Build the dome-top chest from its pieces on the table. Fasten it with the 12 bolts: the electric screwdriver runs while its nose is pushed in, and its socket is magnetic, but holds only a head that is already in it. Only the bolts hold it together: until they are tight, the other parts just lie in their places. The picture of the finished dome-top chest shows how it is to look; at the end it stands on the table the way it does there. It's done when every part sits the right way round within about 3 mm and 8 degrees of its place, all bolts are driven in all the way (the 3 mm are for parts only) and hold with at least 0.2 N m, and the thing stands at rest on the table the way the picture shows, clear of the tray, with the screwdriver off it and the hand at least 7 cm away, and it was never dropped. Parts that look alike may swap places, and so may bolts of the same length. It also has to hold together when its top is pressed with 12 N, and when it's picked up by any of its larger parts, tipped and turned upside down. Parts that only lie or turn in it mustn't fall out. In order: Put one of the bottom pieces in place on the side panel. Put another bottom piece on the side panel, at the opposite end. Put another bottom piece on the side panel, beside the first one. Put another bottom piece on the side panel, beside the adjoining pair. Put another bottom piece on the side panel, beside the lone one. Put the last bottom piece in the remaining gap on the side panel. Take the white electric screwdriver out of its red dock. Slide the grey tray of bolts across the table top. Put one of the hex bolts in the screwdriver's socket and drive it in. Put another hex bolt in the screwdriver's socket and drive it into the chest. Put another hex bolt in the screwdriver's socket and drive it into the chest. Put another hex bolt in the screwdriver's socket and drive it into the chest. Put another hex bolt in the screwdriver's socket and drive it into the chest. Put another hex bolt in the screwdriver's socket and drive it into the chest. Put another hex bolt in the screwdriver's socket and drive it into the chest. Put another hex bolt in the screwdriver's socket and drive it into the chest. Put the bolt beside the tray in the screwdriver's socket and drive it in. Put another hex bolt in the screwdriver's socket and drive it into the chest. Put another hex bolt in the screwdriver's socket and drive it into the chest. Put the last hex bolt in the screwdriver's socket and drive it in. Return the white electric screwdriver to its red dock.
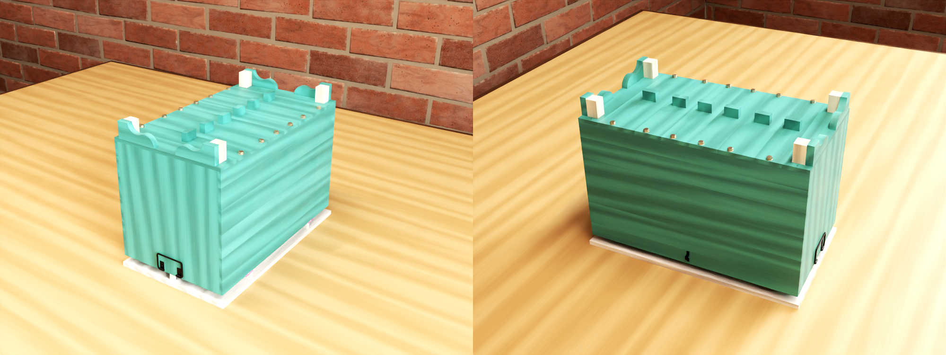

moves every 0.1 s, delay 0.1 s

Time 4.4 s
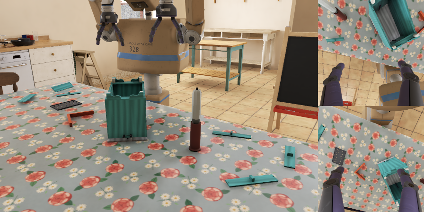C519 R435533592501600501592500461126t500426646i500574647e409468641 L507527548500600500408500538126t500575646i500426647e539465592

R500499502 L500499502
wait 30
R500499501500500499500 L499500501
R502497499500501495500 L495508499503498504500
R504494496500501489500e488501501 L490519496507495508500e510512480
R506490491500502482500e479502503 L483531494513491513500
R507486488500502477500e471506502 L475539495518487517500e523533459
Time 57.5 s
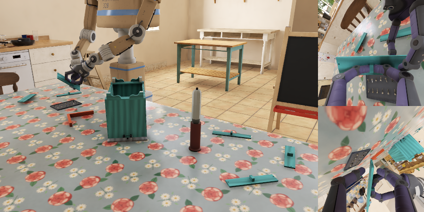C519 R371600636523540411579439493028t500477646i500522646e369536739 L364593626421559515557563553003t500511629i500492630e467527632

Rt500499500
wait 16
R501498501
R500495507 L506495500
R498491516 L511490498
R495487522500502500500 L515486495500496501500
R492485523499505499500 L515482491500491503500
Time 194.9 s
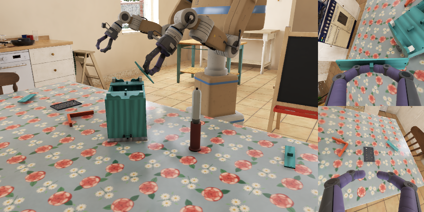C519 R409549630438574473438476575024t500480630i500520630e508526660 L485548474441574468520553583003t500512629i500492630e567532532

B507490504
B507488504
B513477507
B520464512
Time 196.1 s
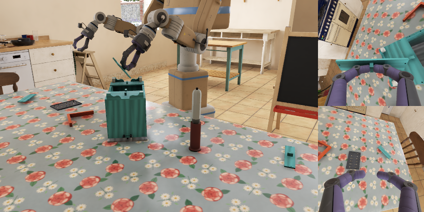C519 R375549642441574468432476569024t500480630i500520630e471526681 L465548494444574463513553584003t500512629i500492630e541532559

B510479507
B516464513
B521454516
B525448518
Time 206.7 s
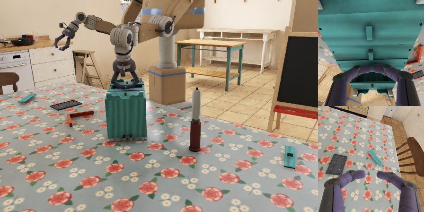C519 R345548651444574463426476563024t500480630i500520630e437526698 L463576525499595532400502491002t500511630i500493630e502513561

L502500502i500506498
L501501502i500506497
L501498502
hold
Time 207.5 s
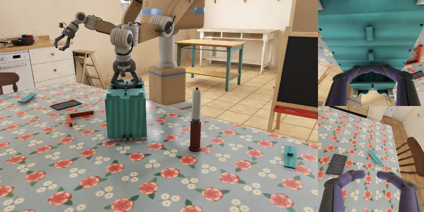C519 R345548651444574463426476563024t500480630i500520630e437526698 L463576525499595532400502491002t500511629i500492630e502513561

hold
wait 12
Lt500498500i500502499
Lt500500501i500499500
Lt500506501i500493501
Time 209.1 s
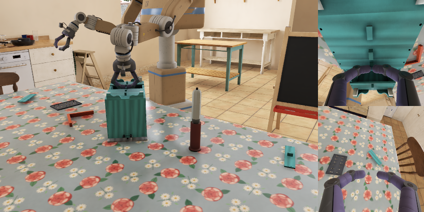C519 R345548651444574463426476563024t500480630i500520630e437526698 L463576525499595532400502491002t500511629i500492629e502513561

Lt500513501i500486501
Lt500510501
Lt500504500i500493500
Li500498500
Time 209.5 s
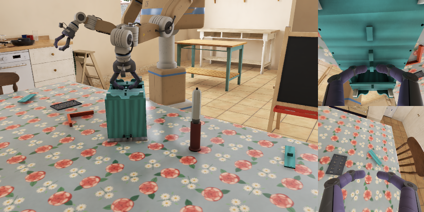C519 R345548651444574463426476563024t500480630i500520630e437526698 L463576525499595532400502491025t500522630i500480631e502513561

hold
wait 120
L501496502
L501488502
L501480501499500501500
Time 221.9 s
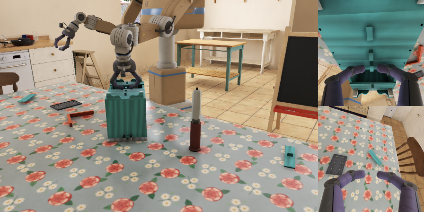C519 R345548651444574463426476563024t500480630i500520630e437526698 L463576525499595532400502491024t500520630i500480630e502513562

L499477500496503505500
L496478498492508509500
L488478493486513514500
L482478488482516517500
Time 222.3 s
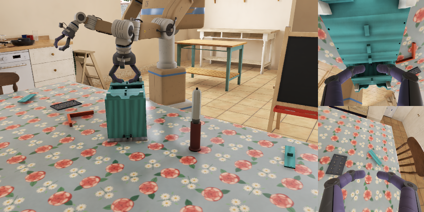C519 R345548651444574463426476563024t500480630i500520630e437526698 L461567524493597524400493498024t500520630i500480630e504517565

L477480485480517517500
L475482482478517516500
L474483481476517515500
L474484481475517514500
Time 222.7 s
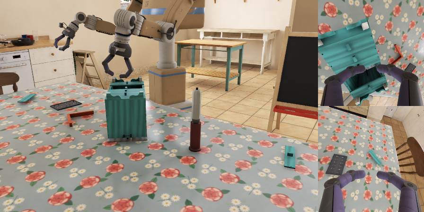C519 R345548651444574463426476563024t500480630i500520630e437526698 L451560516473596500407475527024t500520630i500480630e504520571

L472483481474517513500
L473484482474516511500
L475483483473514509500
L478484485474512507500
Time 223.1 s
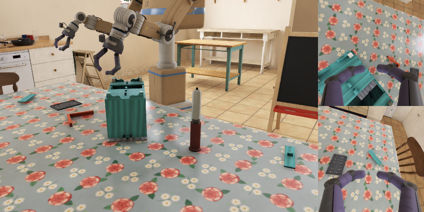C519 R345548651444574463426476563024t500480630i500520630e437526698 L441554508458588478419475553024t500520630i500480630e503522575

L483486489479509506500
L490490493485506504500
L496494498
L500497500497501501500
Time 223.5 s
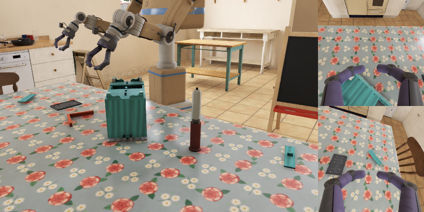C519 R345548651444574463426476563024t500480630i500520630e437526698 L433549502447575459430489570024t500520630i500480630e504524577

hold
hold
hold
hold
B501494508
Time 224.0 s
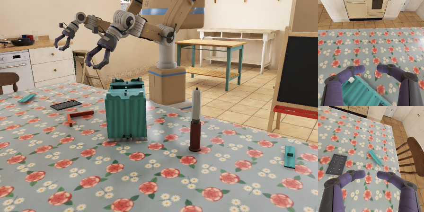C519 R345548651444574463426476563024t500480630i500520630e437526698 L433549502447574459430489571024t500520630i500480630e505524577

B504483524
B507470542
B510460556
B512455563
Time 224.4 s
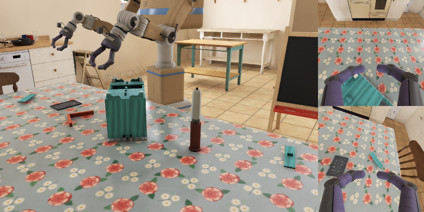C519 R341548644447574459421475557024t500480630i500520630e426526698 L440549502450574455425489565024t500520630i500480630e506524585

B512457561
B510462553
B506473538
B503486520
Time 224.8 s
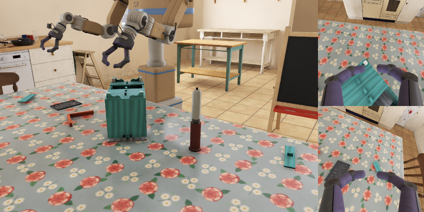C519 R333549629455574451413476543024t500480630i500520630e410526696 L454548505458574447415489552024t500520630i500480630e506524596

B500490515
B499481526
B499468544
B499458557
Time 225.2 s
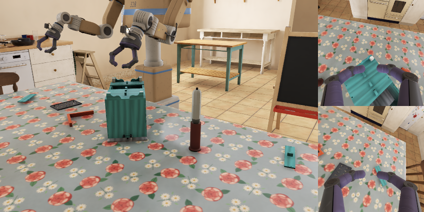C519 R334548623457574449411475539024t500480630i500520630e407526696 L461549506461574445413488547024t500520630i500480630e507524600

B499454562
B499457560
B499464550
B499476534
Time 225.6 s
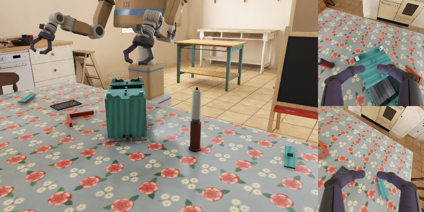C519 R331548612466574442406476524024t500480630i500520630e393526694 L476548517471574439406489532024t500520630i500480630e507524616

B499487518
B497489516
B494479528
B490467546
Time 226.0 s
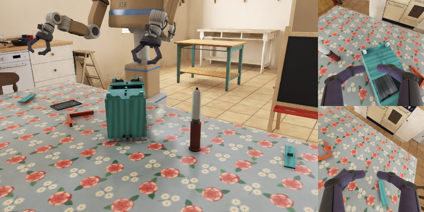C519 R333548604471574439404475515024t500480630i500520630e386526693 L485549522476574437404489524024t500520630i500480630e507524627

B488459558
B487456563
B488459558
B490467546
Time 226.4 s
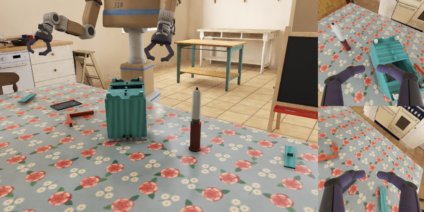C519 R336548597481574435403476500024t500480630i500520630e375526691 L500548541486574434401489508024t500520630i500480630e506524646

B494479529
B496489516
B493488519
B487480533
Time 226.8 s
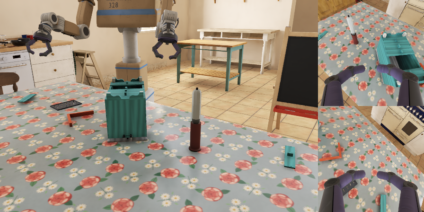C519 R339549592486574434403476493024t500480630i500520630e371526690 L506548548491574433401489501024t500520630i500480630e505524652

B481469550
B477463560
B476461564
B478464558
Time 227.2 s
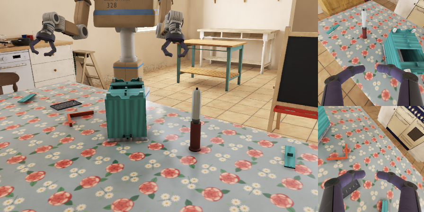C519 R347548589495574433405475481024t500480630i500520630e366526691 L519548567500574432401489488024t500520630i500480630e503524670

B483472545
B489483527
hold
hold
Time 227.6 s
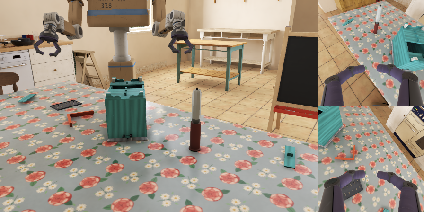C519 R354548587504574433408476468024t500480630i500520630e361526689 L527548587509574433404489475024t500520630i500480630e499524687

hold
hold
hold
hold
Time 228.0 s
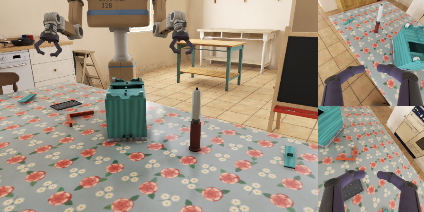C519 R355548587504574433408475468024t500480630i500520630e361526690 L528549587509574433404489475024t500520630i500480630e499524687

hold
hold
hold
hold
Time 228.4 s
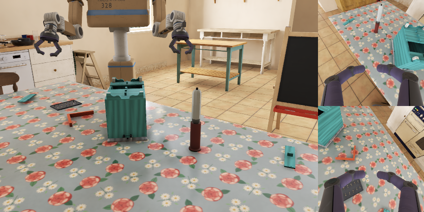C519 R355548587504574433408476468024t500480630i500520630e361526690 L528549587509574433404489475024t500520630i500480630e499524687

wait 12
Rt500497503i500503503
Rt500485511i500515512
Rt500466517i500535518
Rt500456513i500544513
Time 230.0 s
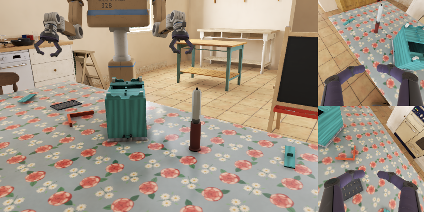C519 R355548587504574433408476468032t500476634i500524634e361526690 L528549587509574433404489475024t500520630i500480630e499524687

Rt500464505i500539504
Rt500477499
hold
hold
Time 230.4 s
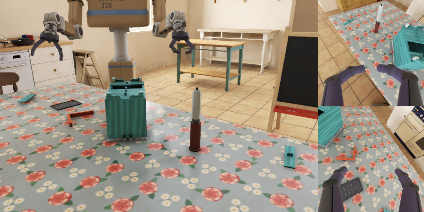C519 R355548587504574433408476468124t500430647i500570647e361526690 L528549587509574433404489475024t500520630i500480630e499524687

hold
Ri500501500
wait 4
R499501501500498502500t500509499i500490500
R498506501500494506500t500512499i500487500
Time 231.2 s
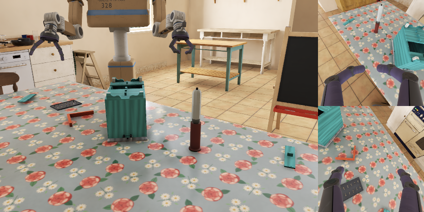C519 R355548587504574433408475468126t500426646i500574646e361526690 L528549587509574433404489475024t500520630i500480630e499524687

R494512503500488511500t500511500i500488500
R488517508500482516500t500509500i500489500
R482520513500478519500t500507500i500488500
R477523518500476521500t500506500i500488500
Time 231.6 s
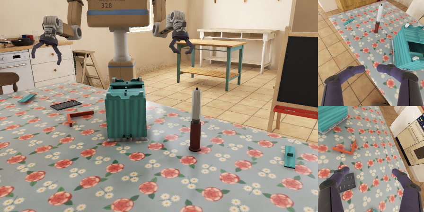C519 R352554588503575434422460452101t500440646i500558647e358527691 L528549587509574433404489475024t500520630i500480630e499524687

R475523521500475522500t500506500i500489500
R473523523500474522500t500506500i500488500
R471523524500474522500t500507500i500489500
R470523525500475521500t500508500i500495500
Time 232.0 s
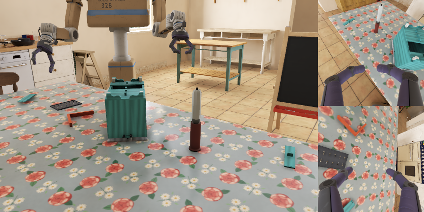C519 R339565597503575434465439429076t500449646i500542647e347531701 L528549587509574433404489475024t500520630i500480630e499524687

R470523527500475522500t500508500i500496500
R470522528500475521500t500508500
R469522528501474522500t500503500i500499500
R468523527501474522500i500493499
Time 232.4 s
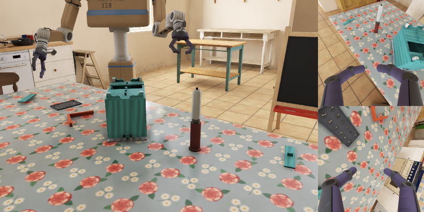C519 R327575608503576435512436424064t500458646i500539647e333531711 L528548587509574433404489475024t500520630i500480630e499524687

R469523527501475521500t500504499i500488498
R469523528501474521500t500507499i500485498
R470522527500474521500t500504500i500504501
R469523526500474522500
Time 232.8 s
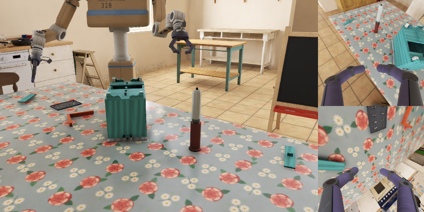C519 R315584617502577437551445434048t500462645i500527645e323528717 L528548587509574433404489475024t500520630i500480630e499524687

R469524526501474522500
R471523526501475522500
R473523526501475521500
R476523525501474521500
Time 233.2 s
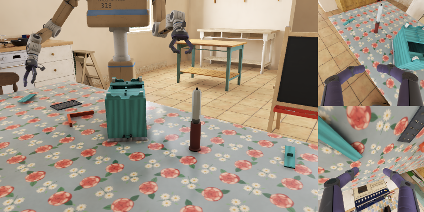C519 R302595628502578438588469464058t500462646i500537647e311521724 L528548587509574433404489475024t500520630i500480630e499524687

R478522521501475521500
R483521516501477519500
R490519511501481516500
R497516505500488510500
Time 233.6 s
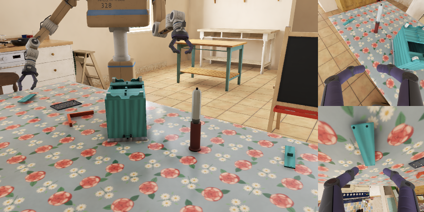C519 R294605634501579439600494495059t500462646i500537647e308518722 L527548587509574433404489475024t500520630i500480630e499524687

R500513502500495505500
hold
hold
hold
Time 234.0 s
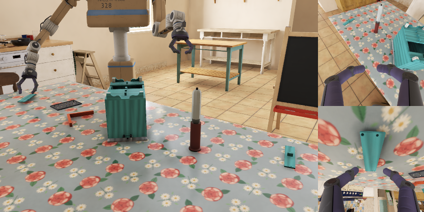C519 R294608635500579439600499499059t500462646i500537647e310519720 L528548587509574433404489475024t500520630i500480630e499524687

hold
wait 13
R501505501
R501514501
R502519500500499501500
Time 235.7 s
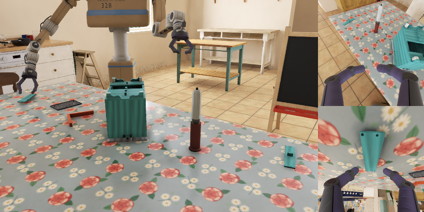C519 R294610635501579439600499499059t500462646i500537647e312520718 L528548587509574433404489475024t500520630i500480630e499524687

R502518500
R501512501
hold
hold
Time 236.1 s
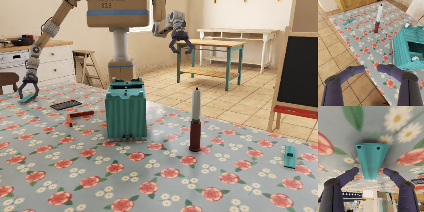C519 R294617634501579439600499500059t500462646i500537647e316522711 L528548587509574433404489475024t500520630i500480630e499524687

R501498501t500502500i500497500
Rt500505500i500495500
hold
Rt500505500i500495500
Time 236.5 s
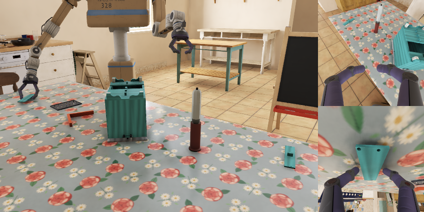C519 R294617634501579439600499500055t500464646i500536647e316522711 L528548587509574433404489475024t500520630i500480630e499524687

Rt500505500i500494500
Rt500505500
Rt500505500i500494500
Rt500505500i500494500
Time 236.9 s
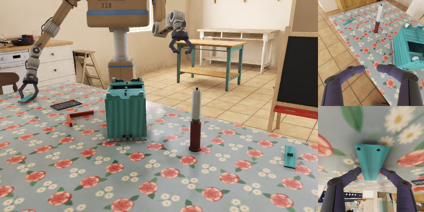C519 R294617634500579439600499500043t500470646i500529647e316522711 L528548587509574433404489475024t500520630i500480630e499524687

Rt500502500i500494500
Rt500506498i500491497
Rt500514495i500479492
Rt500522492i500469487
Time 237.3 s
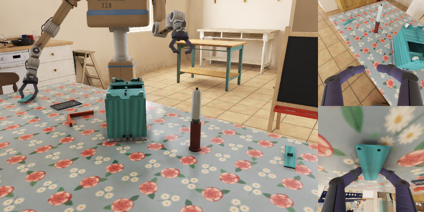C519 R294617634500579439600499500038t500472646i500527647e316522711 L528548587509574433404489475024t500520630i500480630e499524687

Rt500523492i500469487
Ri500469487
hold
Ri500468487
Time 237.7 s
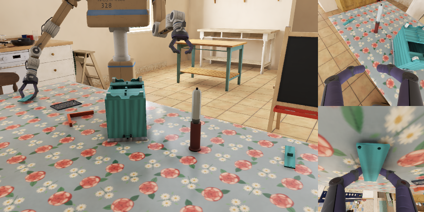C519 R294617634500579439600499500035t500474646i500525646e316522711 L528548587509574433404489475024t500520630i500480630e499524687

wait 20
R501494502 L501503500499503499500t500498499i500502499
R502487502 L501509498496508497500t500496499i500505498
R502480502499500499500 L498515498493515494500t500495498i500508497
R502475502497500497500 L494517499489521491500t500501501i500500501
